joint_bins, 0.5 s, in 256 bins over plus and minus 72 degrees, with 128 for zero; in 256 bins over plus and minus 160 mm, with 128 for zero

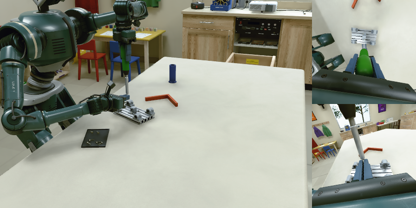R joints 22 37 -49 108 -73 32 -68, 401 18 110, 19 97 -16, 98 -19 0, 3. L joints 104 20 -83 99 105 -99 -38, 402 27 293, 1 0 -100, 87 -50 0, 36. Torso joints 358. Base. Camera 1052 -1245 682, -34 85 -39, 93 37 -1

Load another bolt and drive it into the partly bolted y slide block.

131 125 130 121 136 141 120 0 128 128 128 128 128 128 128 61 128 128 128 128
